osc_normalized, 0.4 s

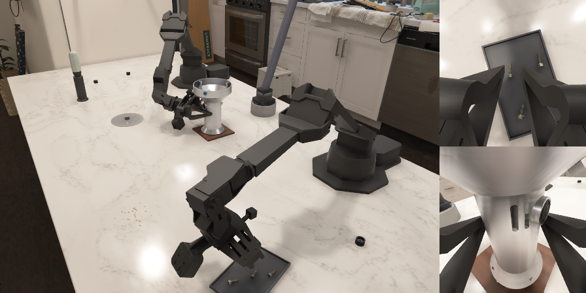R 262 35 83, -64 76 -13, 77 64 -2, 60. L 516 593 41, -51 1 -86, 3 100 0, 20. Camera 831 974 565, -47 -73 -49, -84 54 0

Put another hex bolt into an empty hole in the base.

[0.000, 0.000, 0.000, 0.000, 0.000, 0.000, -0.71, 0.006, -0.008, -0.066, -0.003, -0.019, -0.040, 0.53]
